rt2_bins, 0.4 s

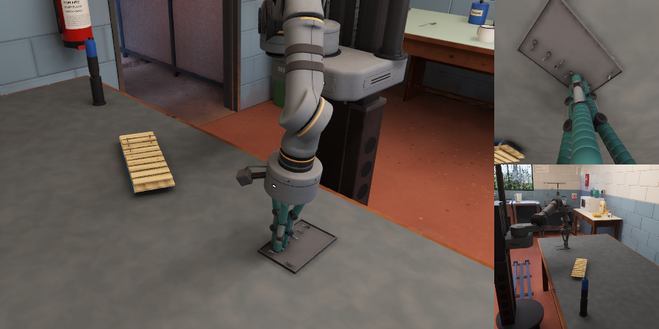R 502 303 17, 1 -14 -99, -2 99 -14, 5. Base. Camera 1059 791 612, -60 -63 -49, -73 68 1

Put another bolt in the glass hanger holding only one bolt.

0 127 123 139 123 128 129 254 128 128 128
